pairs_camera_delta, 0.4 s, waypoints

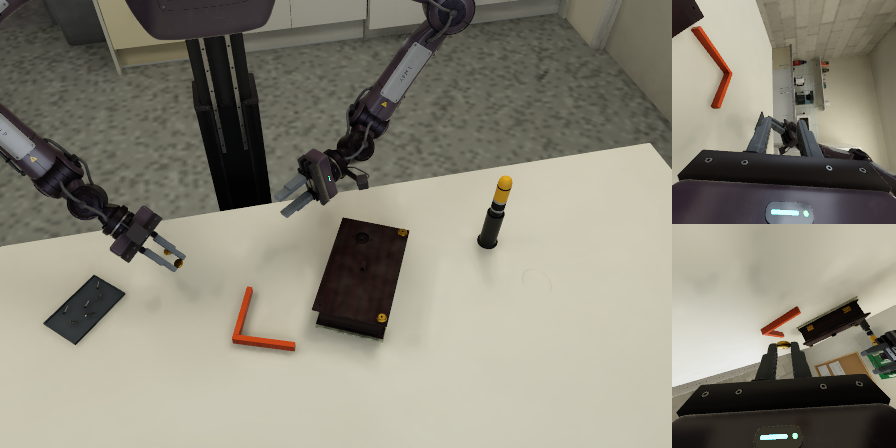R -334 77 1218, 77 59 25, 53 -81 27, 19. L -106 -42 1206, -71 60 -36, -21 -68 -71, 36. Base. Camera 1100, -1 -64 -77

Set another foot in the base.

R: position x=+55 y=-38 z=-49 rotation rx=+18.5 ry=+21.6 rz=-6.3 grip=-19 | L: position x=+17 y=+9 z=-7 rotation rx=-25.4 ry=+19.6 rz=-6.7 | base forward=+0 left=+0 turn_left=+0.0
